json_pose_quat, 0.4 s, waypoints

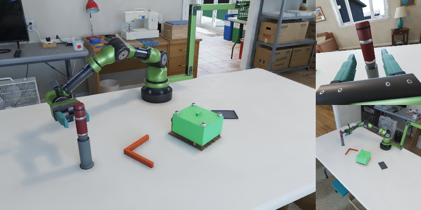R 378 -470 160, 98 20 1, 20 -98 0, 60. Camera 1163 -548 581, -81 39 -44, 43 90 1
{"arm": {"position": [0.378, -0.470, 0.160], "rotation": [0.070, -0.701, -0.070, -0.706], "gripper": 0.060}}

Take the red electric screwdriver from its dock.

{"arm": {"position": [0.425, -0.460, 0.161]}}
